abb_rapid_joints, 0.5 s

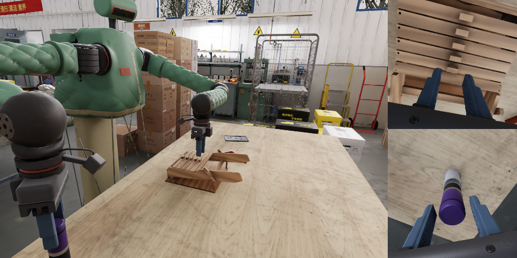R joints 86 92 -95 90 -90 82 -42, 591 -843 945, -1 0 -100, 64 -77 -1, 50. L joints 71 8 -85 96 71 -93 87, 654 -223 872, 0 0 -100, 0 100 0, 32. Torso joints 691. Camera 946 -1071 1248, -34 89 -29, 93 36 3
T_ROB_R: MoveAbsJ [86.5,91.5,-95.0,89.8,-90.1,81.5,-41.7], vmax, fine, tool0;
T_ROB_R: g_MoveTo 49.8;
T_ROB_L: MoveAbsJ [70.8,7.8,-85.3,95.9,70.6,-93.5,86.6], vmax, fine, tool0;
T_ROB_L: g_MoveTo 31.8;
Set_torso [691.0];

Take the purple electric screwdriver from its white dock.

T_ROB_R: MoveAbsJ [82.5,90.6,-96.7,88.6,-89.8,75.3,-41.4], vmax, fine, tool0;
T_ROB_L: MoveAbsJ [70.8,7.8,-85.2,96.0,70.6,-93.5,86.7], vmax, fine, tool0;
